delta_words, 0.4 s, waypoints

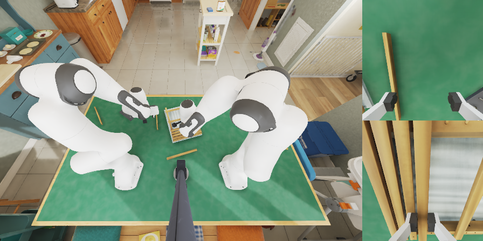R 42 827 430, 3 100 1, -28 0 96, 15. L -273 832 511, 2 99 -10, -99 0 -16, 80. Head 0 60. Camera 1656, 0 87 50, 100 0 0

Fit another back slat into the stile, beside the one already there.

R down 4 close 3 L right 0 tipaway 0 E500500
